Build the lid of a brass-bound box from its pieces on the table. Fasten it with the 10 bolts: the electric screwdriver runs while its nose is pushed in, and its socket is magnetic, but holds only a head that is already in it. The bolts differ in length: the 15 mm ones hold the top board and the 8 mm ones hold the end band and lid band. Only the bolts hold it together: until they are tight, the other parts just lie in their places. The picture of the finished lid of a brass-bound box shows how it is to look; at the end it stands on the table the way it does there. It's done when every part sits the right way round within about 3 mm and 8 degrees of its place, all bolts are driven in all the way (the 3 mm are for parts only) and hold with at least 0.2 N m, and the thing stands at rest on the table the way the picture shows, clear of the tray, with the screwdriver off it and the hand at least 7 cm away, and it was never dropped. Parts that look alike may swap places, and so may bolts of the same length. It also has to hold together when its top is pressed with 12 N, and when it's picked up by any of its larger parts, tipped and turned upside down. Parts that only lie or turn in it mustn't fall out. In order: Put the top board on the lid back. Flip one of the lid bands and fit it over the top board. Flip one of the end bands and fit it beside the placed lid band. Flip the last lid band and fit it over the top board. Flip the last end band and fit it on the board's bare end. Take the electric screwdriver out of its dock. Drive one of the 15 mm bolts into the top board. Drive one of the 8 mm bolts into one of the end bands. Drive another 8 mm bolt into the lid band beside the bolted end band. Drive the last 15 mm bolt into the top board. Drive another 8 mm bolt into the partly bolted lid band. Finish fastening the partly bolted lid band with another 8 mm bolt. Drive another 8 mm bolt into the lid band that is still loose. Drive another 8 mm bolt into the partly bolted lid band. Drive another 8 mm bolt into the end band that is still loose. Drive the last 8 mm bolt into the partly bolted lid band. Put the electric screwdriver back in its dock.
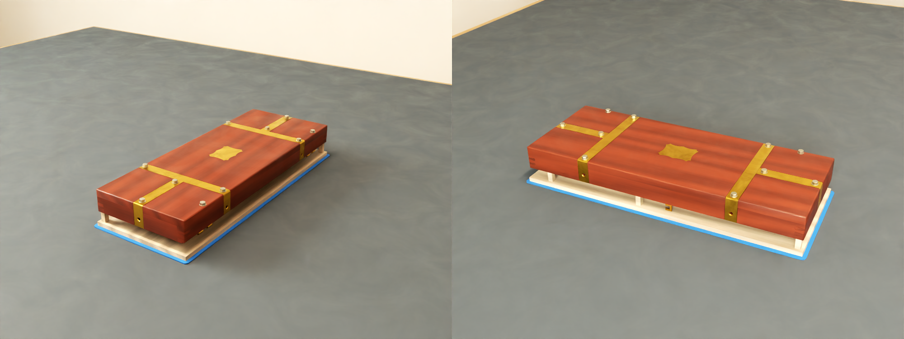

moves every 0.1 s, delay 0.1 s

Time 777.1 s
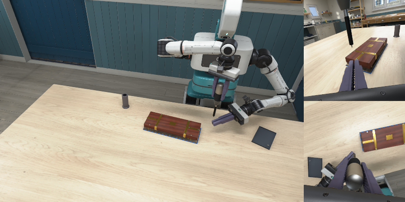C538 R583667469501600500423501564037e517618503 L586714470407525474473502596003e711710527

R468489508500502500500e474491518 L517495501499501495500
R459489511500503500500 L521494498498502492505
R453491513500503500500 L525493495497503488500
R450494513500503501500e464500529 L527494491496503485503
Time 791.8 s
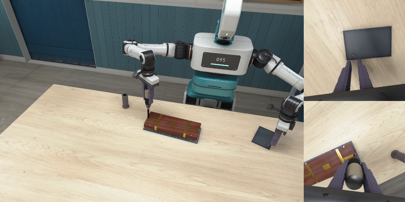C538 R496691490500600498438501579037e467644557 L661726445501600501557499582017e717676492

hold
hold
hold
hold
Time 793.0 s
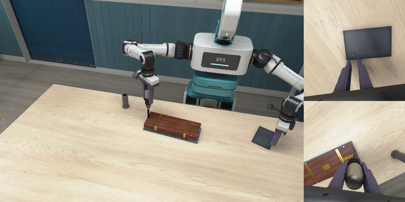C538 R496691490500600499438501579037e467644557 L661726445501600501557499582017e717676492

hold
hold
hold
hold
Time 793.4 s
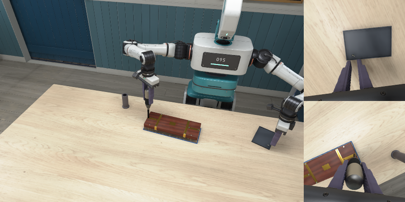C538 R496691490500600499438501579037e467644557 L661726445501600501557499582017e717676492

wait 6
Re501549485
hold
hold
hold
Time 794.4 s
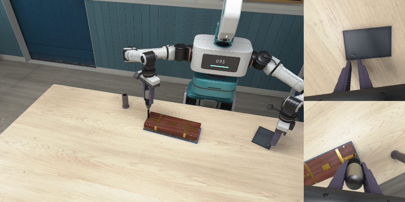C538 R496691490499600499438500578037e467653554 L661726445501600501557499582017e717678492

R499503501
hold
hold
hold
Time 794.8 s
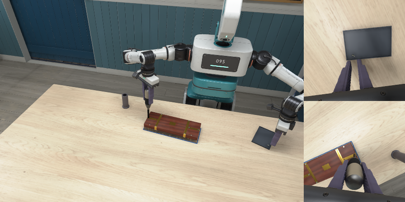C538 R496691490500600498438501579037e467656553 L661726445501600501557499582017e717678492

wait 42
R500502500 L499501500
R500501500 L498502501
R500498500 L496504503500500500503
R500493500 L493506505500501500503
R500488500 L491508506500501500503
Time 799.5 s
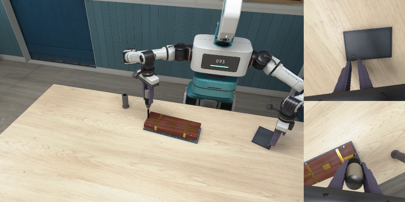C538 R496691490500600498438501579037e467656553 L660726446501600501557499582017e717678492

R500480501 L491509506500501500503
R500478500 L494510504500501500495
R500478500 L497509502
R500480500 L498508501
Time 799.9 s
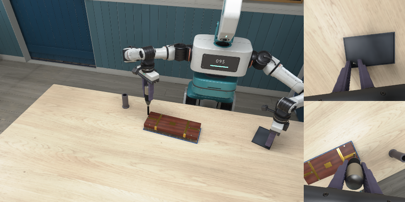C538 R496684490500600498438501579037e468652552 L657730448501600501558499581020e715680492

R500485500 L499506501
R500491500 L500504500
L500503500
R500498500 L500502500500500500494
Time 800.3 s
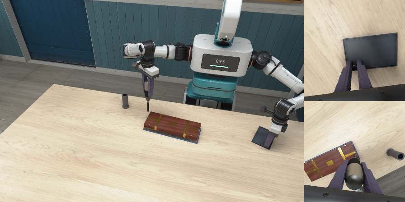C538 R496678490500600498438501579037e468646552 L656733448501600501558499581015e715681492

hold
L501501500501500500491
hold
L500501500500500500500
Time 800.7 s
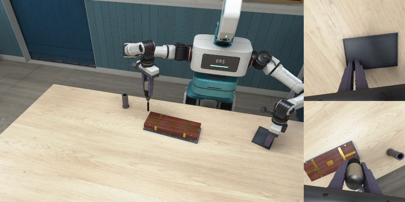C538 R495678490500600498438501579037e468646552 L656733448501600501558499581005e715681492

hold
hold
hold
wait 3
Re500496502 Le502495500
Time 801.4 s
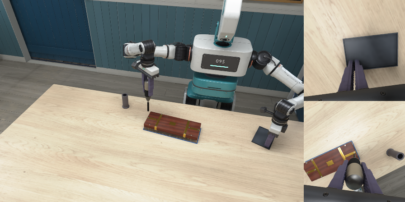C538 R495678490500600498438501579037e468646552 L656733448501600501558499581005e715681492

L501500501
L501497501
L498494502
L494493505
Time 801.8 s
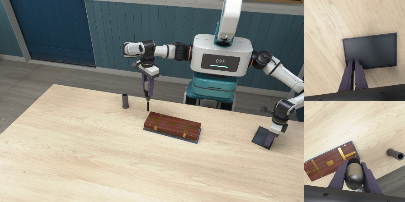C538 R495678490500600498438501579037e468645553 L656732448501600501558498581005e716680492

L491496507
L489501508
L491504506
L496506503
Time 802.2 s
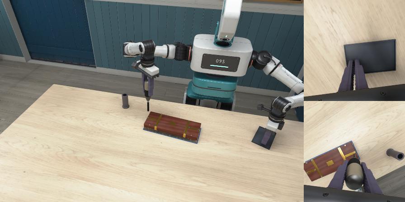C538 R495678490500600498438501579037e468645553 L652731451501600501558499581005e715680491

L499505501
L500503501500500500515
L500500500500500500506
L501500500
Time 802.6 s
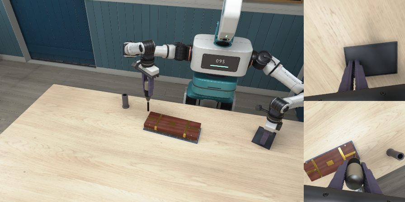C538 R495678490500600498438501579037e468645553 L652733452501600501558498581005e714681491

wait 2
L500500500
L500500500500500500504
L500499500
L500496500
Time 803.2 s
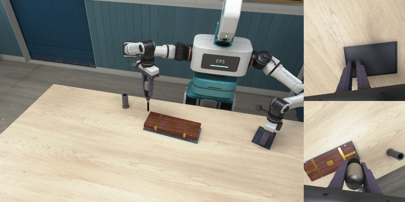C538 R495678490500600498438501579037e468645553 L652733452501600501558498581011e714681491

L500491500
L500486500
L500485500e502489496
L500488501
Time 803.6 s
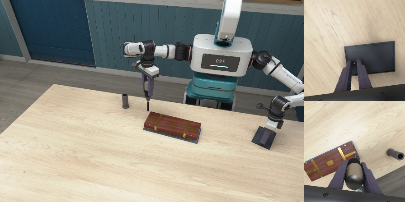C538 R495678490500600498438501579037e468645553 L652729452501600501558499581015e714680490

L501492500
L500497500
hold
hold
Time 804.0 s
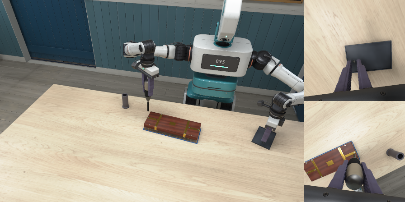C538 R495677490500600498438501579037e468645552 L652726452501600501559498581015e714677489

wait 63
L501500500500498500500
L503499499500496500500
L506499498500493500500
L508499497500490500503
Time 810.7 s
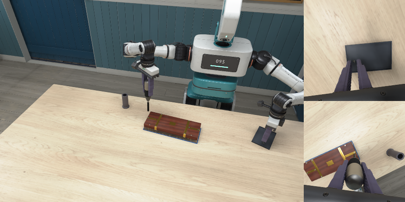C538 R495678490500600498438501579037e468645552 L652726452501600501556498583015e715677489

L508499497500488500500
L508500497500488500500
L506500498500491500500
L504501499500495500503
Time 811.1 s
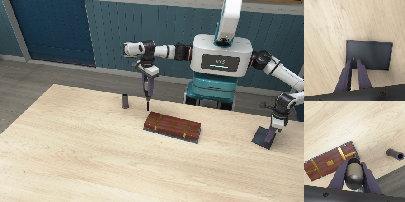C538 R495678490500600498438501579037e468645552 L656725450501600501542498591015e716676491

L502501499500497500496
hold
hold
L500499500500501500506
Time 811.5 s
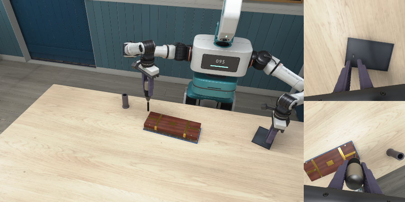C538 R495678490500600498438501579037e468645552 L657726450501600502536498593018e717676491

hold
L500500501
hold
hold
hold
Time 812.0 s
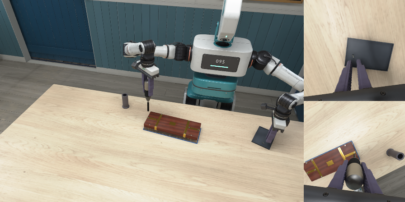C538 R495678490500600498438501579037e468645552 L657726450501600502537498593014e717676491

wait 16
L500500500500500500503
L500502500499499500500
L499504500499499500496
L498508501500498500500
L497511501500497500495
L498512501
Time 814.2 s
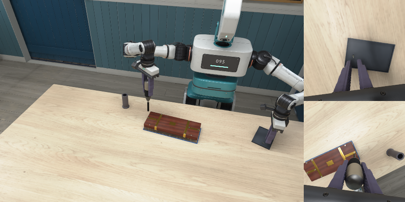C538 R495678490500600498438501579037e468645552 L656727450501600501536499593011e717677491

L499511501
L499509500
L499507500
L500504500
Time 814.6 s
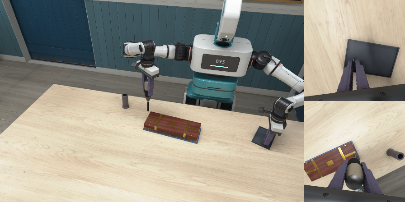C538 R495678490500600498438501579037e468645552 L656732450501600501534499594008e717678492

L500502500500499500491
hold
hold
hold
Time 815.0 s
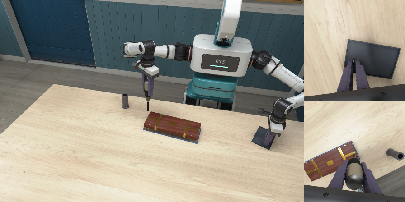C538 R495678490500600498438501579037e468645552 L655733450501600501533499594005e717679492

hold
hold
hold
hold
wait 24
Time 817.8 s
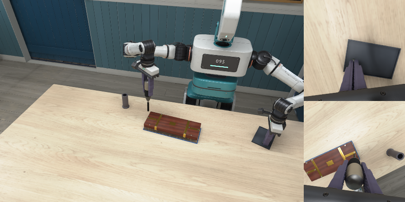C538 R495678490500600498438501579037e468645552 L655733450501600501533499594001e717679492

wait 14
R502498500
R506497501 L500499500
R512494501 L499495501
R519491503e502491495 L496490502501501501500
R527489504500499500500e504486494 L491486505502502503500
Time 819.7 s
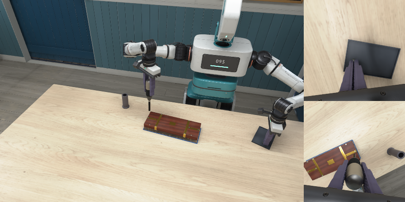C538 R498677490500600498438501579037e468644551 L655732451501600501533499594001e717679492

R537487505500498500500e506479492 L484483509504502506500
R545486505500498500500e509473489 L475482514507503508500
R549488506500498499500e511471488 L466481519510505511500
R550493507500498499500 L459484523511506513500
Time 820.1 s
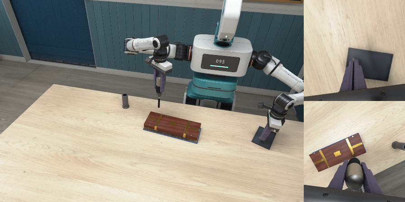C538 R513672492499600498437501577037e471636548 L648725454493600507537496593001e714678489

R549496506500498499500 L456485524511505514500
R549500506501498499500 L454487525512505515500
R549504506501498499500e518483476 L454490525512506515500
R549508505500498499500 L454493525511506515500
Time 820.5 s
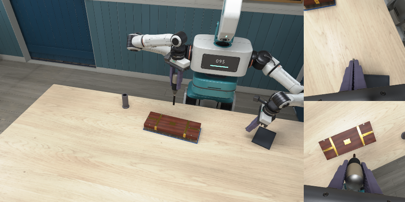C538 R535670495500600499434501575037e477627539 L629719464475593525546489588001e708682485

R547511505 L453496525510505516500
R543513505500498499500 L453498525510504516500
R535512504 L453499525510504517500
R526510503500499499500 L454499525510504517500
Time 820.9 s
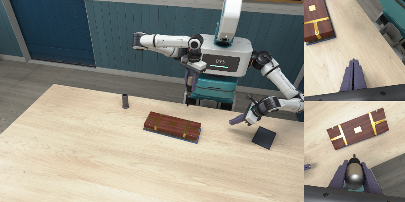C538 R555675498500600499432501574037e486621528 L609717475457580542556487582001e699689483

R518507501 L455501525510504517500
R510503500 L455505523509504517500
R504500500 L456508523509503517500
L457511523509503517500
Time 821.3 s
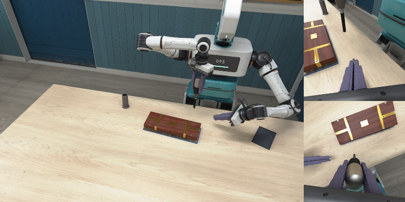C538 R563679499500600499432501573037e491620523 L589717486443560556564490576001e690700485

L459513522509502517500
L463512520508501515500
R500499500 L469510517506501513500
L476508512504501510500
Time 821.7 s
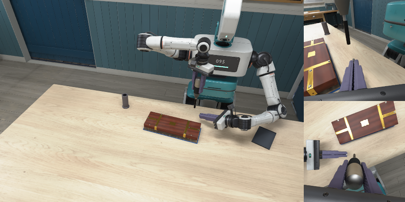C538 R564679499501600499432501573037e491620522 L571723495433536565569497572001e679712492

L485506508503500507500
L492503505502500504500
L497501502
hold
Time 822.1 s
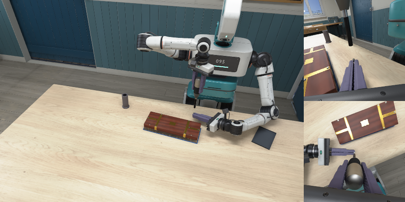C538 R564679499501600499432501573037e491620522 L564725499430524567570501572001e673717496

hold
hold
L500500500
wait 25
L500498500
L500495500
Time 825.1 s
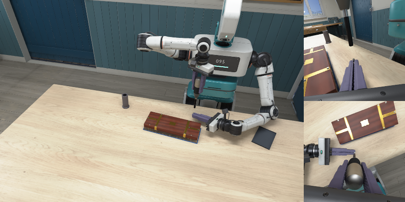C538 R564679499501600499432501573037e491620522 L564725499430524567570501572001e673717496

L501490499
L501487499
L501485500
L500485500
